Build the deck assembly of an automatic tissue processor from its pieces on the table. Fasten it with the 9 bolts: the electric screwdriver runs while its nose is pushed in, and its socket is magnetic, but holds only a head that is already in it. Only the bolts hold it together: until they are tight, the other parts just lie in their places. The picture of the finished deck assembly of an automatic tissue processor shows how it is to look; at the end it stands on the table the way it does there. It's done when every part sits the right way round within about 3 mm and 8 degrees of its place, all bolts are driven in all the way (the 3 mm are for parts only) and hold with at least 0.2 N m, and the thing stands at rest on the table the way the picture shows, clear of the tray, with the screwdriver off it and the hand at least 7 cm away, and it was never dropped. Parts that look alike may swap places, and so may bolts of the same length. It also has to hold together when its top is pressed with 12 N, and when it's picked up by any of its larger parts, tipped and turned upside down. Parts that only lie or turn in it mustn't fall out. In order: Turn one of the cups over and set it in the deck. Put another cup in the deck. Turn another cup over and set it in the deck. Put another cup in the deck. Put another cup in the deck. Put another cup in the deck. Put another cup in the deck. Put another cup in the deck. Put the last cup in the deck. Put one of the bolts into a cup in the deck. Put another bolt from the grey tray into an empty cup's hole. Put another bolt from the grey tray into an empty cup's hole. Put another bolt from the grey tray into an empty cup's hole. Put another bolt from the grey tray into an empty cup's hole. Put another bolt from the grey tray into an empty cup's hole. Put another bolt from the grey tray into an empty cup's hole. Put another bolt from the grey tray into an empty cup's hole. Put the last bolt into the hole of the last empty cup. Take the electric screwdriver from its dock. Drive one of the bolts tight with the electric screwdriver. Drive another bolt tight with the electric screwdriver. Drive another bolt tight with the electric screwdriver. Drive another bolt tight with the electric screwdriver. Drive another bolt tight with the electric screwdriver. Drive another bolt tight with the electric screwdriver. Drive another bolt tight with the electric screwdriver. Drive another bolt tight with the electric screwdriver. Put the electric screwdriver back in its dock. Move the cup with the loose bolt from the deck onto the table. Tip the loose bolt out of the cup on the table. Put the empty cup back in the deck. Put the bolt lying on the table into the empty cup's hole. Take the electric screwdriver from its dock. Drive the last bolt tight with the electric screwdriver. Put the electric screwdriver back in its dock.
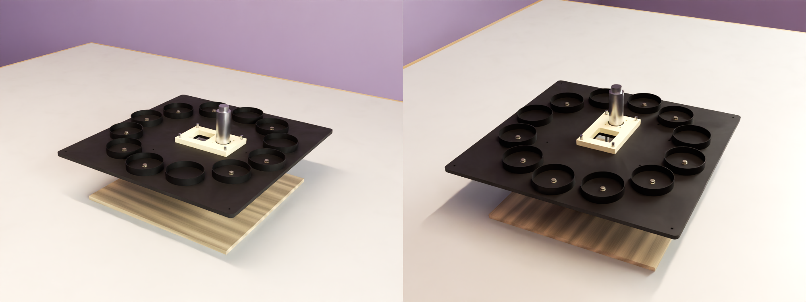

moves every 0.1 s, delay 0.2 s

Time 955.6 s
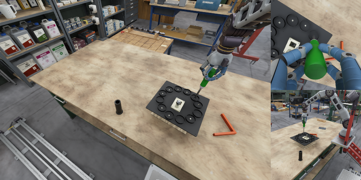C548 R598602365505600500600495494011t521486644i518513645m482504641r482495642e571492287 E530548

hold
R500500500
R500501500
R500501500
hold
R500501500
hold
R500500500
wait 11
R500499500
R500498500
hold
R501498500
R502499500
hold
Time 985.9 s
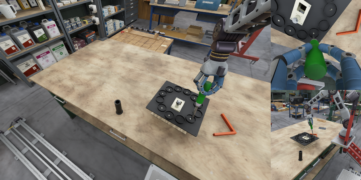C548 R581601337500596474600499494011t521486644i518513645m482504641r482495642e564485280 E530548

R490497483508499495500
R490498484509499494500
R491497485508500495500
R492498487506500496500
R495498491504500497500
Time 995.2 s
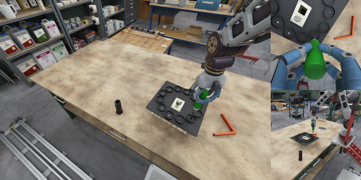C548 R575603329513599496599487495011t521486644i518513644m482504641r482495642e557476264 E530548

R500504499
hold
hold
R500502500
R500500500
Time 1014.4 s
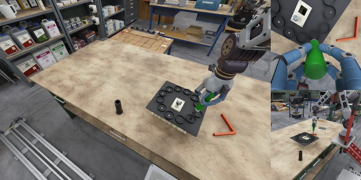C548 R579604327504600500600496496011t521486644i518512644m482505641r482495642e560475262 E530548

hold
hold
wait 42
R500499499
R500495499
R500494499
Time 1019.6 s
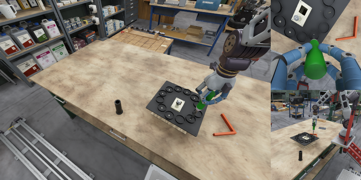C548 R579601327504600500600496496011t521486644i518513645m482504641r482495642e560474259 E530548

R465486507
R458486510
R454486511
R453488510
R451490510
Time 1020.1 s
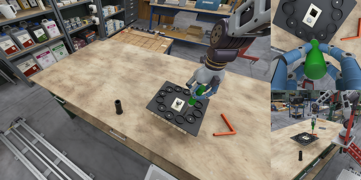C548 R565595330505600500600495495011t521486644i518512645m482504641r482495642e554473257 E530548

R450492510
R450493511
R450494511
R450497511
R450499510
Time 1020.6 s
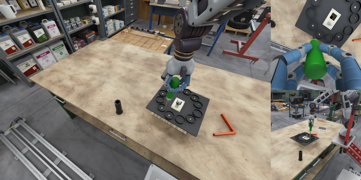C548 R539590335505600500600495496011t521486644i518513645m482504641r482495642e546474258 E530548

R451500510
R451502510
R450503510
R449504511
R449504511
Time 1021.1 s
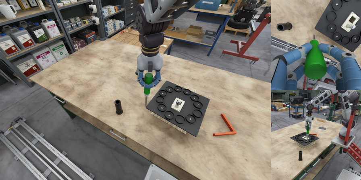C548 R513590341505600500600495496011t521486644i518513645m482504641r482495642e536477265 E530548

R449504512
R449504511
R453505510
R463504507
R475502505
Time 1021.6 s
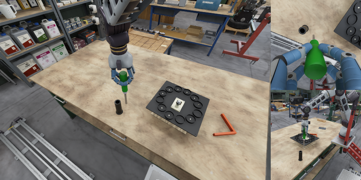C548 R485593347505600500600495495011t521486644i518512645m482504641r482495642e522485274 E530548

R488500502
R497500501
hold
hold
hold
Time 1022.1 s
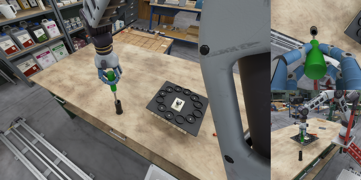C548 R474594349504600500600496496011t521486644i518512645m482504641r482495642e516490277 E530548

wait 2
R500500500
R500504504
R501511509
R501519509
R500525505
R500528501
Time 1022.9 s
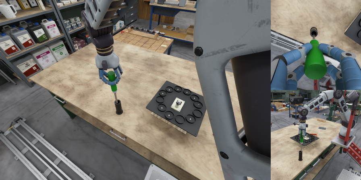C548 R474596351504600500600496496011t521486644i518512645m482504641r482495642e515491279 E530548

R500529501500500500500
R501528500
R501527500
R501523501
R500519501
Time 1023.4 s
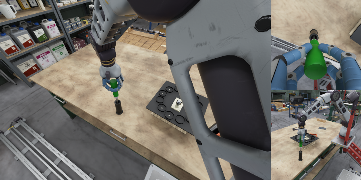C548 R474611352504600500600496496011t521486644i518512645m482504641r482495642e512497285 E530548

R500511500
hold
R500499500
hold
hold
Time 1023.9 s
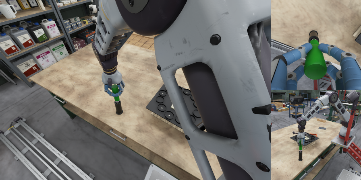C548 R474620353504600500600496495011t521486644i518512645m482504641r482495642e511500288 E530548

R500499500
R500501500
R500504499
R500505499
R500505499
R500505500
R500505500
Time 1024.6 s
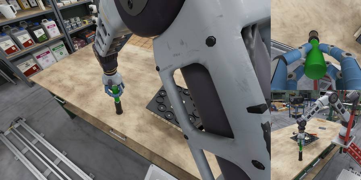C548 R474622353504600500600496495011t521486644i518512645m482504641r482495642e510501289 E530548

R500504500
R500503500
R500503499
R500499500
hold
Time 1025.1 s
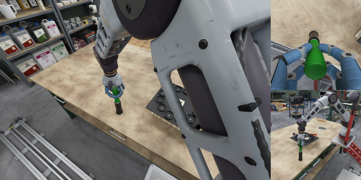C548 R474624353504600500600496495011t521486644i518513644m482504641r482495642e510502289 E530548

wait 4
R500499500
R500498500
hold
hold
hold
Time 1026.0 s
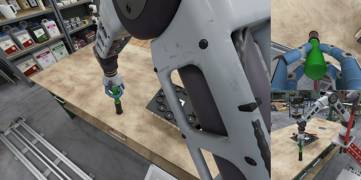C548 R474623353504600500600496495011t521486644i518512645m482504641r482495642e510502289 E530548

hold
hold
R500500500
R500501499
R500502499
R500502499
R500503500
R500499500
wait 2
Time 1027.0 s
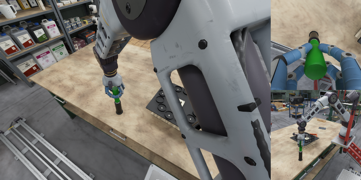C548 R474624353504600500600496495011t521486644i518512645m482504641r482495642e510502290 E530548

hold
hold
hold
R500499500
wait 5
Rt498526486i500463475m500472480r500529479
Rt499513494i500480490m500485492r500516491
Rt500499500i500499500m500499500r500501500
Ri500501500m500501500r500499500
R500500500t499499500
Rm500501500
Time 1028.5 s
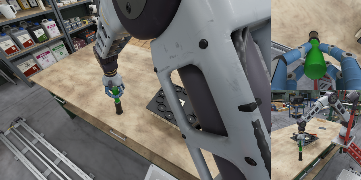C548 R474623353504600500600496496013t522484644i518514645m482505642r482493643e510502289 E530548

Rt499499500i500501500m500501500r500499500
Rt499495500i500506500m500506501r500493501
Rt498491501i500509501m500512503r500485502
R500496500t498493501i500507501m500510503
R500489500t498491501i500507501m500512503r500480503
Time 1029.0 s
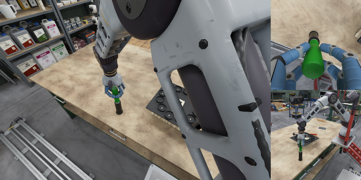C548 R474624353504600500600496495021t522480645i518517645m482509642r482491643e510502289 E530548

R499481500t497488501i500508501m500513502r500476503
R499477500t498488501i500510501m500514502r500483502
R500474500t499495501m500511501r500494501
R500472500t500501500i500505500r500501500
R500467500t500504500r500503500
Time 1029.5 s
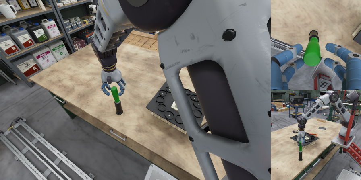C548 R474615353504600500600496495050t518463646i518530647m482528646r482464647e511499287 E530548

R500465500
R501468500m500501500
R501475500
R500485500
R500494500
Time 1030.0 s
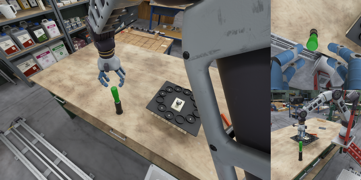C548 R474599353504600500600496496050t518467647i518533647m482532647r482466647e515493281 E530548

hold
hold
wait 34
R507499500
R517498500501501500500
R530497500
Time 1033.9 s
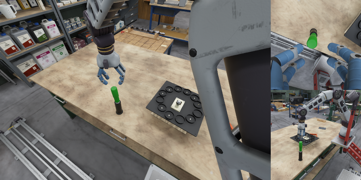C548 R474596353504600500600496496050t518467647i518533647m482533647r482467647e515492280 E530548

R540496500500501501500
R547495499500502501500
R549494498500502500500
R550495497500502500500
R550497498500502500500
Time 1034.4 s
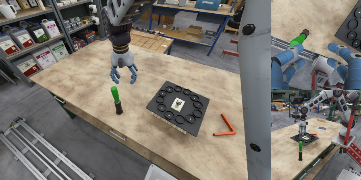C548 R491594352503600501600497493050t518467647i518533647m482533647r482467647e524486277 E530548

R548498499500502500500
R547499499499502500500
R547499499
R548499499500502500500i500501500m500501500
R548500498
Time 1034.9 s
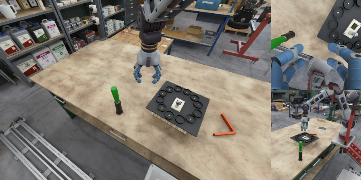C548 R517593351502600500599498490050t518467647i518533647m482533647r482467647e537481273 E530548

R548500499500502500500
R548503499500502500500t500499500
R549507498500502500500
R548513498
R546518499500501500500
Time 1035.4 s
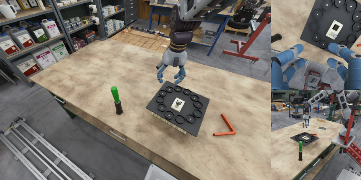C548 R543593351501600500599499486051t518467647i518534647m482533647r482467647e547479271 E530548

R543522500500502500500
R540526500
R537530500500501500500
R534533500500502500500
R532535500
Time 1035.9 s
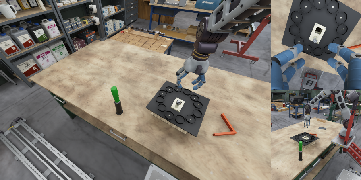C548 R567603350501600500599499484052t518466647i518534647m482533647r482467647e557482276 E530548

R531537499501501500500
R531538499501501500500
R532538500
R532538500500501500500
R531538500
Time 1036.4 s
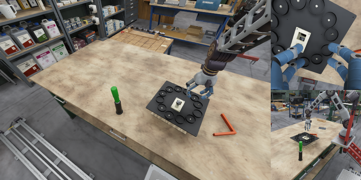C548 R584622350500600500598500481052t518466647i518534647m482533647r482467647e568491287 E530548

R524531500500501500500
R516522499
R508511500501501499500
hold
R500500500
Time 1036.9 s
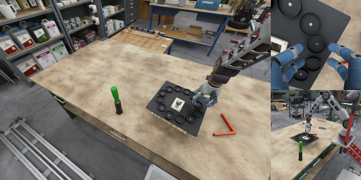C548 R598639350499600500598501480052t518466647i518534647m482533647r482467647e578502296 E530548

hold
hold
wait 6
R499502501
R499504503
R499505504
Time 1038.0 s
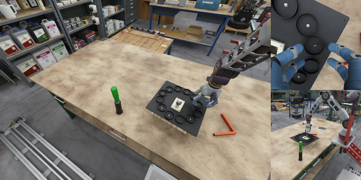C548 R599640350500600501598500479052t518466647i518534647m482533647r482467647e579502296 E530548

R500504503
R500504502
R500505502
R499505502
R499505502
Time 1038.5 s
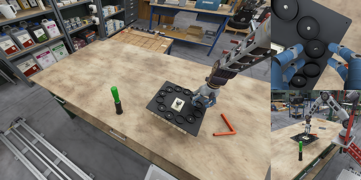C548 R599643352500600501598500479052t518466647i518534647m482533647r482467647e579504298 E530548

R500505501
R500505500
R500505500
R500504500
R500503500
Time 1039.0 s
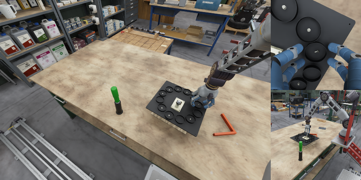C548 R598645352500600501598500479052t518466647i518534647m482533647r482467647e579506299 E530548

R500502500
R500502500
hold
R500501500
R500502500
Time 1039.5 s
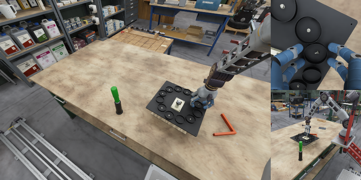C548 R598647352500600501598500479052t518466647i518534647m482533647r482467647e579507300 E530548

R500502500
R500500500
hold
Rr500499500
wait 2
Rt500501500i500499500m500499500r500501500
Rt500505500i500495500m500496500r500505500
Rt500508500i500492500m500492500r500508500
Rt500510500i500489500m500489500r500511500
Rt500502500i500498500m500498500r500502500
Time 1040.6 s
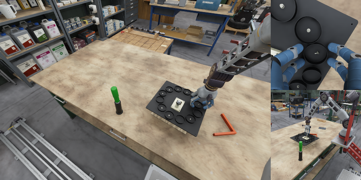C548 R598647352500600501598500479049t518467647i518533647m482533647r482467647e579507300 E530548

Rt500504499i500494499m500494499r500506499
R500500500t500507498i500489497m500489497r500511497
Rt500510497i500486496m500486496r500514496
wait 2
Rt500508498m500488497
hold
